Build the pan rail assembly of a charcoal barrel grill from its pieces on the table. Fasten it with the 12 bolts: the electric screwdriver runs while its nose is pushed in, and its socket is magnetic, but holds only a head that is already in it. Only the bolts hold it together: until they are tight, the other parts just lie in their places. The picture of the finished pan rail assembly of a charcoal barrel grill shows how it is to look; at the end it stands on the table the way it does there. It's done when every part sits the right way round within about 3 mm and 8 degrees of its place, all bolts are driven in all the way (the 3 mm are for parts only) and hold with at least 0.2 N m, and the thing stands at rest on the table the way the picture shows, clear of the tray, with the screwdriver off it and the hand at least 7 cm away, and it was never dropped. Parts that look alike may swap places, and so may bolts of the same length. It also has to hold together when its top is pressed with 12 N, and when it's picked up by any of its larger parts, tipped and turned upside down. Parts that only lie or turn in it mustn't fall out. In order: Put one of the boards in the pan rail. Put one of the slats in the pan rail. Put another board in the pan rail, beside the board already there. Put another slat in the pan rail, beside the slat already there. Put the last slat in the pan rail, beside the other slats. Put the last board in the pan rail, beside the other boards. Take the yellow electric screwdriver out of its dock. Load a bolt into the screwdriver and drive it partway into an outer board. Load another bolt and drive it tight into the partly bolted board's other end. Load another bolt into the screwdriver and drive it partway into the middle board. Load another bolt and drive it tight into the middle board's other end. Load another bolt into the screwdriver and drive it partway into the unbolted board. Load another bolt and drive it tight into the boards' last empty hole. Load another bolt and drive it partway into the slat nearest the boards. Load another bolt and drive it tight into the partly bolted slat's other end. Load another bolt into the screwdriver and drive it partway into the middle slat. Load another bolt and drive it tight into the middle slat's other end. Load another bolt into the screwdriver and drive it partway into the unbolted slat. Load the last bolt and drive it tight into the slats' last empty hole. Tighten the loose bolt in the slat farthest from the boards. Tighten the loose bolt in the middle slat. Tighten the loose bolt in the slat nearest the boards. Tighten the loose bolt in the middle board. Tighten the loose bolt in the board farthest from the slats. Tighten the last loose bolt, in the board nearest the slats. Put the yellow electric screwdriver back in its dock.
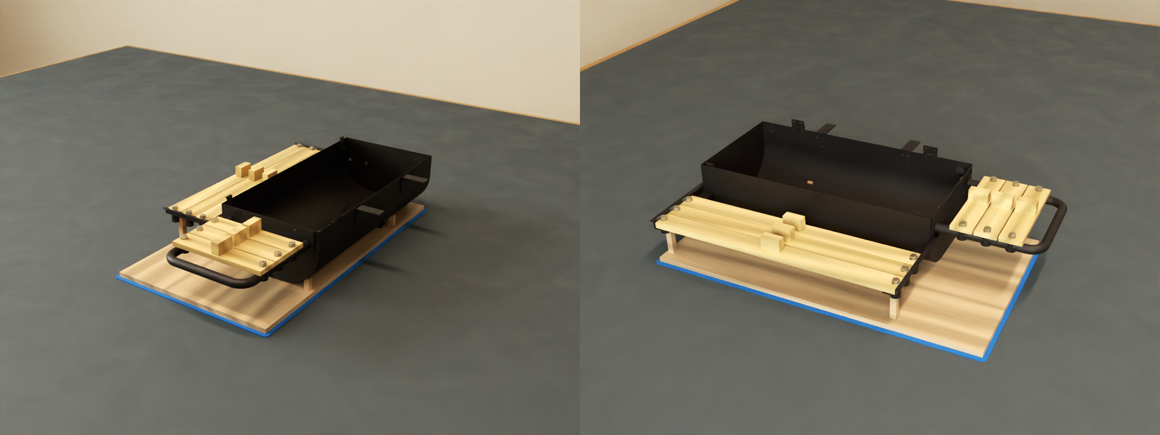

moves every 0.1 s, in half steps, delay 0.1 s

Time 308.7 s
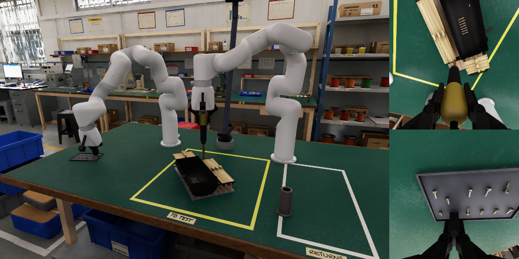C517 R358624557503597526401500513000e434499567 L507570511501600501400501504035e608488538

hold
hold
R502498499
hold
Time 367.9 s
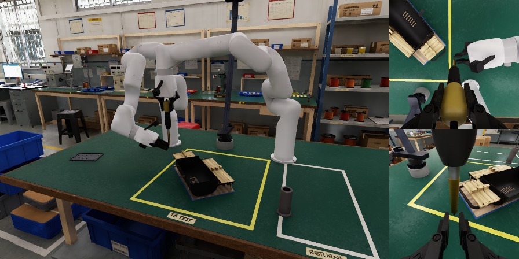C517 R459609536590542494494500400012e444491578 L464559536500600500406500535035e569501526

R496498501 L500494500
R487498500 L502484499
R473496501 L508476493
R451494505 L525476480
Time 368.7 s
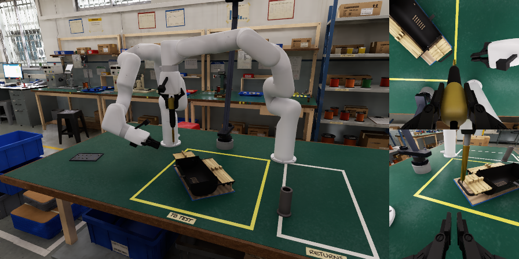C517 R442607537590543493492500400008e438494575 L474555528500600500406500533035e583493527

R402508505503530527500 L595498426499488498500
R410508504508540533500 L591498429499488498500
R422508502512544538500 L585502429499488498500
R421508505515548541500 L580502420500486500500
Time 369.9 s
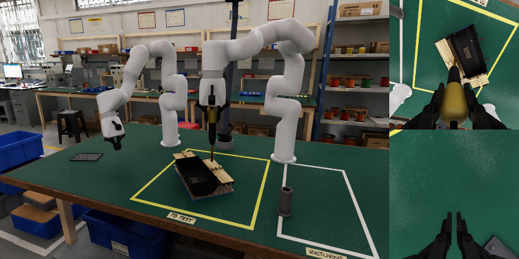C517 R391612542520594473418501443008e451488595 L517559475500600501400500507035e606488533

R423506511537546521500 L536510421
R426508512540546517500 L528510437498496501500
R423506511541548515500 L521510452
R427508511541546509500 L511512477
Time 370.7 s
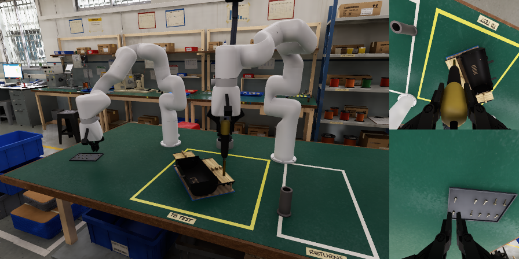C517 R357615546501597522400500504008e434495574 L525563458500600500400500503035e604488529

R457514505508506499500
R481514500
R493512498 L500498500
hold
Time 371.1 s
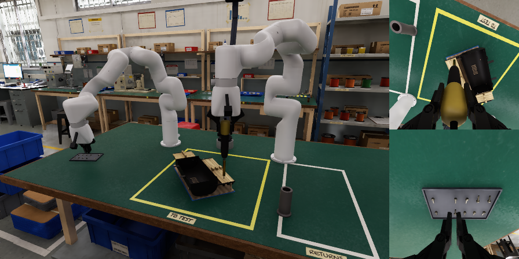C517 R352617547502597526400500507008e430499568 L525563458500600500400500503035e604488529

hold
hold
hold
hold
hold
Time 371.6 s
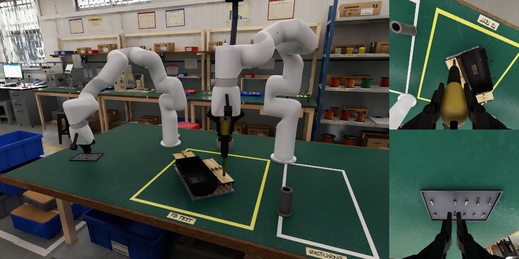C517 R352617547502597526400500507008e430499568 L525563458500600500400500503035e604488529

hold
hold
hold
hold
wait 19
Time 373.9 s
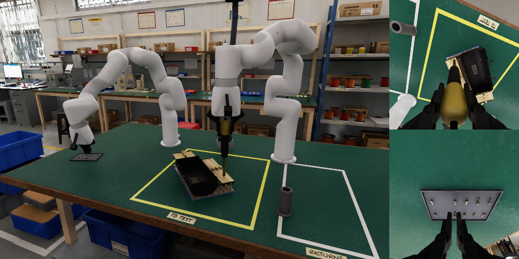C517 R352617547502597526400500507008e430499568 L525563458500600500400500503035e604488529

hold
hold
hold
hold
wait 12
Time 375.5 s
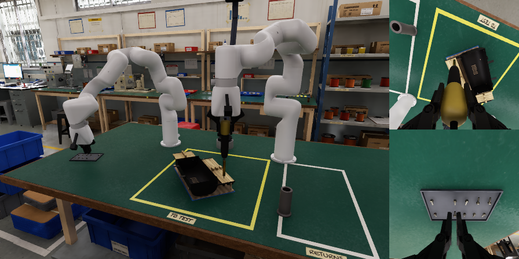C517 R352617547502597526400500507008e430499568 L525563458500600500400500503035e604488529

hold
hold
hold
hold
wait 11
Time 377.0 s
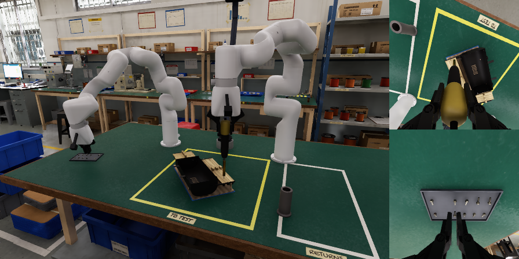C517 R352617547502597526400500507008e430499568 L525563458500600500400500503035e604488529

hold
hold
hold
hold
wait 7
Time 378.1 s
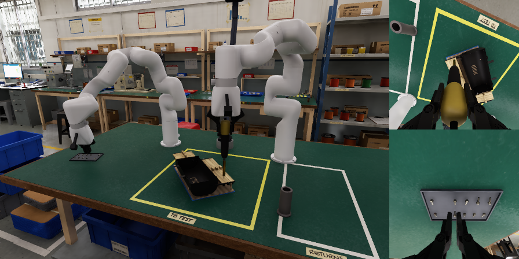C517 R352617547502597526400500507008e430499568 L525563458500600500400500503035e604488529

hold
hold
hold
hold
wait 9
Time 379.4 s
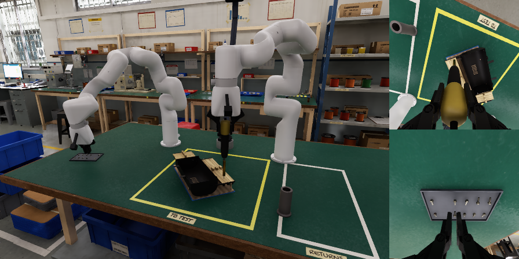C517 R352617547502597526400500507008e430499568 L525563458500600500400500503035e604488529

hold
hold
hold
hold
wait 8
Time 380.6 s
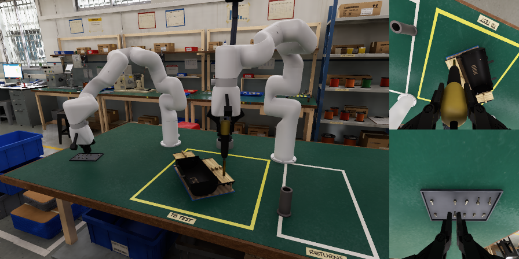C517 R352617547502597526400500507008e430499568 L525563458500600500400500503035e604488529

hold
hold
hold
hold
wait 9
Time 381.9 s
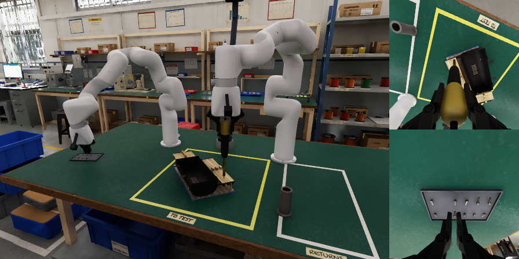C517 R352617547502597526400500507008e430499568 L525563458500600500400500503035e604488529

hold
hold
hold
hold
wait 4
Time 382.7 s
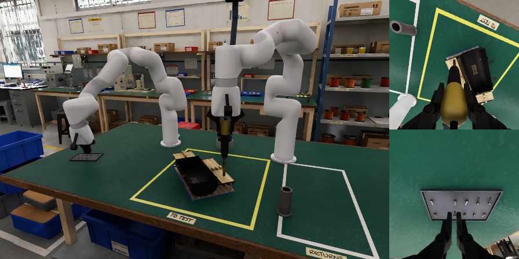C517 R352617547502597526400500507008e430499568 L525563458500600500400500503035e604488529

hold
hold
hold
hold
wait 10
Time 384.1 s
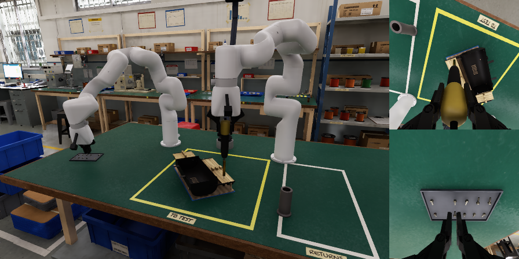C517 R352617547502597526400500507008e430499568 L525563458500600500400500503035e604488529

hold
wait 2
R500504500 L500502500
R498512501 L500506500
R498520501500498500500 L501512502
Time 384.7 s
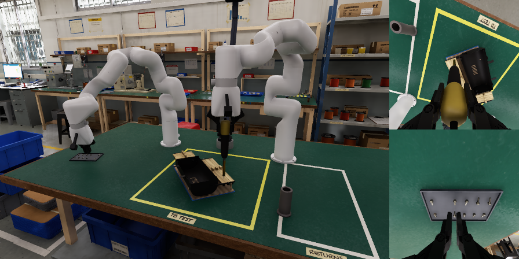C517 R351619547502597526400500507008e430500568 L525564458500600500400500503035e604488529

R497524499500496500500 L501516502
R497522499 L501516502
R500518500500496500500 L501512502
R498508501498498501500 L500504500
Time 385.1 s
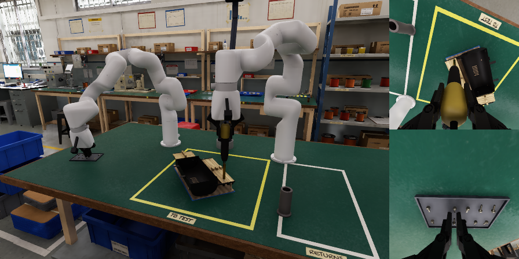C517 R351623547501597526400500504008e428501566 L525568458500600500400500503035e604488529

hold
hold
hold
L500498500
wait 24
L500500500
L500504500
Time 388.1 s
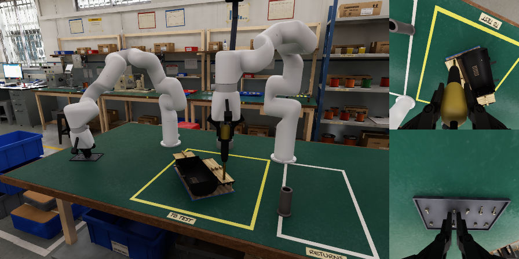C517 R351623547501597525400500504008e428501566 L525568458500600500400500503035e604488529

L500506500
L500506500
L500504500
hold
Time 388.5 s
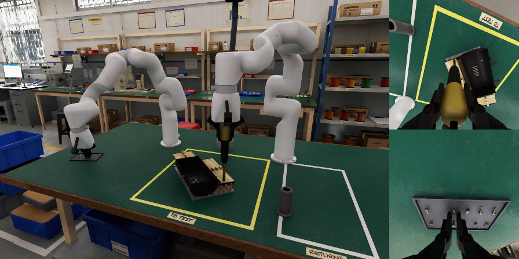C517 R351623547501597525400500504008e428501566 L525569458500600500400500503035e603488529

hold
L500496500
hold
hold
hold
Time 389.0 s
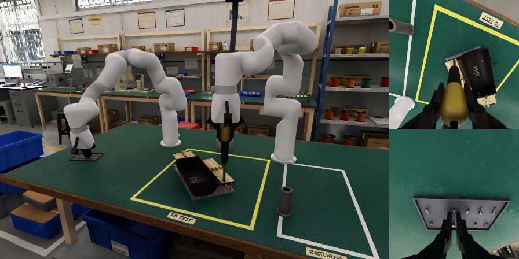C517 R351623547501597525400500504008e428501566 L525569458500600500400500503035e603488529

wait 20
R500502500
R500504500 L500500500
R500506500 L500502500
R500504500
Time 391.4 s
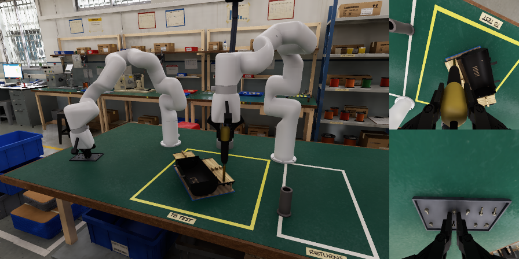C517 R351624547501597525400500504008e428501566 L525570458500600500400500503035e603488529

R500506500 L500502500
hold
R500504500 L500502500
R500504500500500500497
R500502500
hold
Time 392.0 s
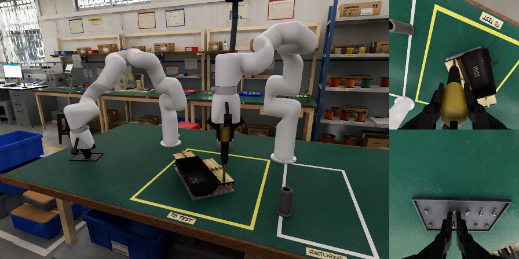C517 R351624547501597525400500504002e428502566 L525570458500600500400500503035e603488528

R500502500500500500495
hold
L500500500
hold
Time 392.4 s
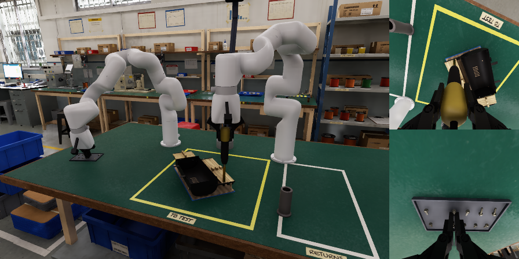C517 R351624547501597525400500504002e428502566 L525570458500600500400500503035e603488528

hold
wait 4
Re490498514
hold
R501502502
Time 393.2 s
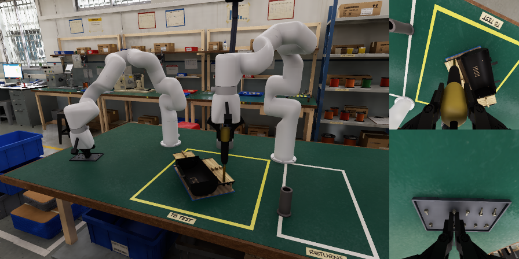C517 R351624547501597525400500504002e427501568 L525570458500600500400500503035e603488529

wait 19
R500502500
hold
hold
hold
hold
hold
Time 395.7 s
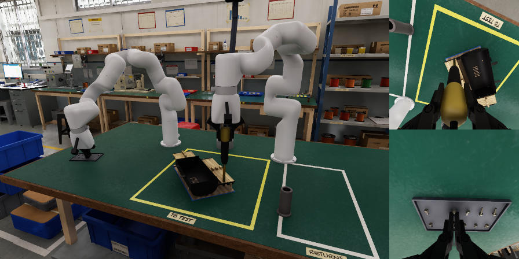C517 R351624547501597525400500504002e427501568 L525570458500600500400500503035e603488528

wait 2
R501496502 L500502500
R501488502 L500506500
R511474500 L500510500
R528466494498498501500 L500514500
R558472490492490501500 L502512499500500500500
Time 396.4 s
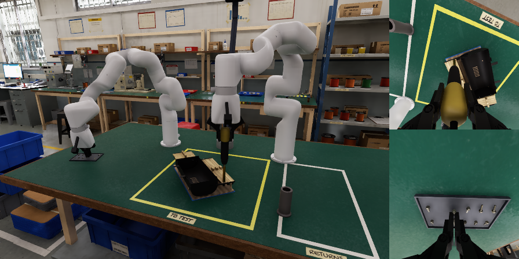C517 R354619547501597525400500504002e430498571 L525571458500600500400500503035e603488528

R585486489482480498500
R602492487471468497500 L503510501
R600496488464460496500
R598494488459456491500
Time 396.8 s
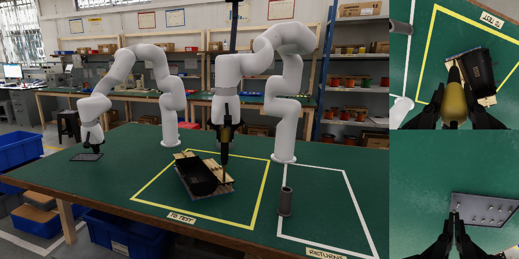C517 R370617545499599511401500487002e442491583 L525571458500600500400500503035e603488528

R594494490459456487500
R592492490460454484500 L502510499
R591492489462454482500
R591490489463454479500
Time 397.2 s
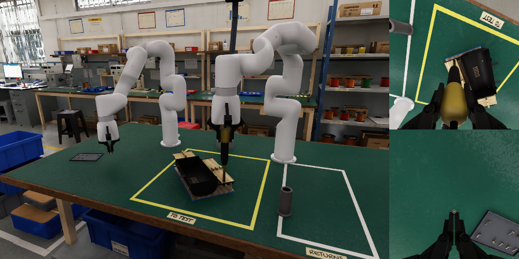C517 R389616542509598484410501456002e452488594 L525571458500600500400500504035e603488528

R593490488463454475500 L501510502
R593490488466454472500
R595492492468454469500
R593492492471454466500
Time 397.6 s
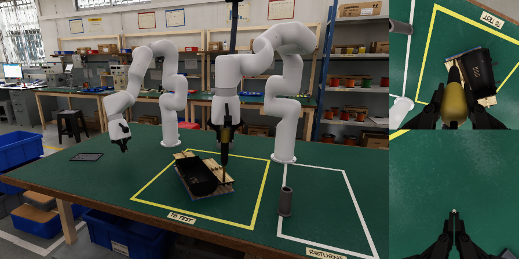C517 R408614540533589468429500429002e454487599 L525571458500600500400500503035e603488528

R592492490475454464500
R592490490478454463500
R594490496481454460500 L503510501
R596488495483454459500
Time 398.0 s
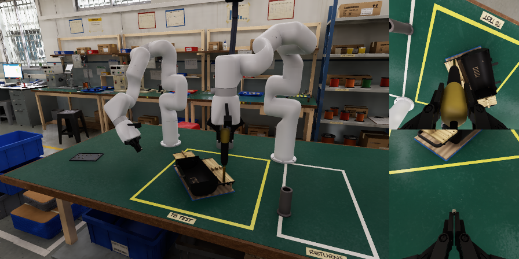C517 R428613538563572469455500410002e449488592 L525571458500600500400500503035e603488528

R600488494487452458500 L501510502
R593488494491458463500
R589490494495468468500
R577492496498478477500
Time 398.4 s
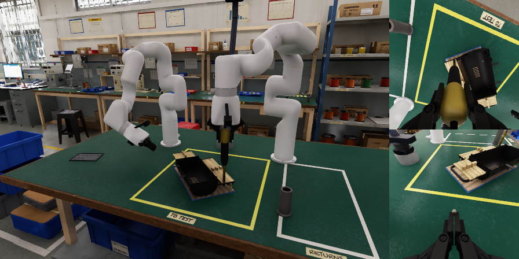C517 R447610537586550487485500401002e443491580 L525571458500600500400500503035e603488528

R560494496500488487500
R541496496500494494500
R529498498 L501510502
R515498499
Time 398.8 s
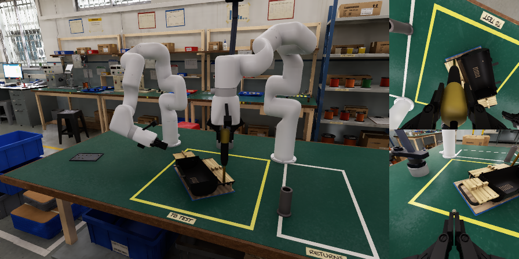C517 R459609536591542494493501400002e443492578 L525571458500600500400500503035e603488528

hold
hold
hold
L502510499
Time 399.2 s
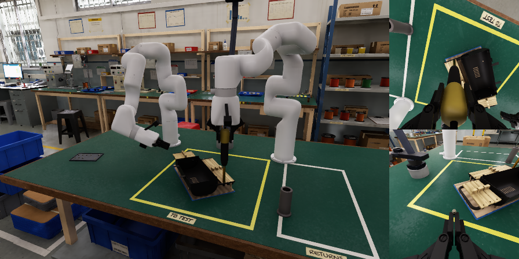C517 R460609536591542494493500400002e444491578 L525572458500600500400500503035e603488528

hold
hold
L503510501
hold
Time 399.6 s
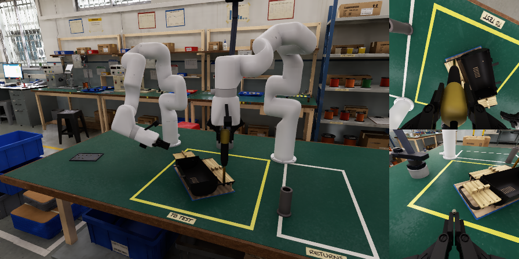C517 R460609536591542494493500400002e444491578 L525572458500600500400500503035e603488528

hold
hold
hold
hold
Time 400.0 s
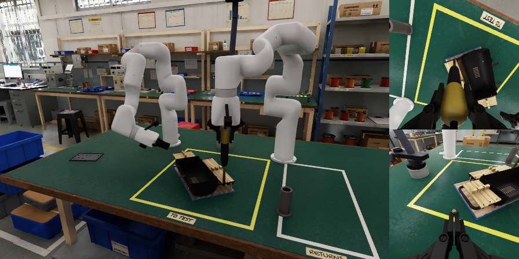C517 R460609536591542494493500400002e444491578 L525572458500600500400500503035e603488528

hold
hold
hold
L501504502
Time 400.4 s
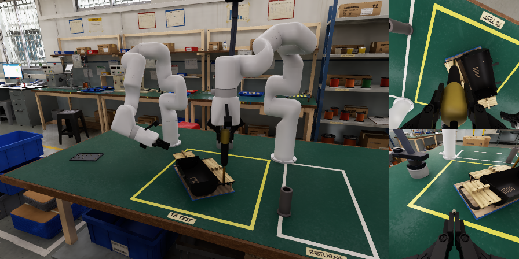C517 R460609536591542494493500400002e444491578 L525572458500600500400500503035e603488528

L501494502
L502482499
L501472497
L499466492
